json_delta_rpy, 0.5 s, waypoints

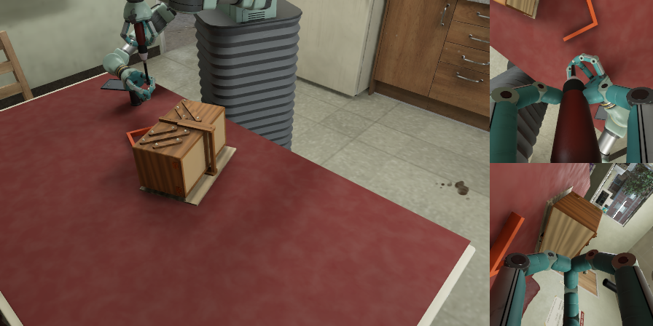R 467 163 128, -39 90 -19, -8 18 98, 0, tips 0 -8 131, 7 3 131, -7 4 131. L 460 155 314, 0 2 -100, 99 17 1, 25, tips 0 22 132, 18 -9 131, -17 -8 131. Base. Camera 634 1547 835, -29 -74 -61, -93 37 -1

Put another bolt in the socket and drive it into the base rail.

{"right": {"position": {"x": -0.1, "y": 0.0, "z": 0.1}, "thumb": {"thumb_x": 0.0, "thumb_y": 1.5, "thumb_z": -1.3}, "index": {"index_x": -2.8, "index_y": -0.8, "index_z": -1.4}, "middle": {"middle_x": 3.0, "middle_y": -1.8, "middle_z": -2.0}}, "left": {"position": {"x": 1.7, "y": 4.6, "z": -11.7}, "rotation": {"roll": -0.1, "pitch": 0.1, "yaw": -3.0}, "grip": 0.07, "thumb": {"thumb_x": 0.0, "thumb_y": -16.0, "thumb_z": -11.0}, "index": {"index_x": -18.0, "index_y": 14.0, "index_z": -16.0}, "middle": {"middle_x": 14.0, "middle_y": 9.0, "middle_z": -11.0}}, "base": {"forward": 0.1, "left": 0.0, "turn_left": 0.0}}
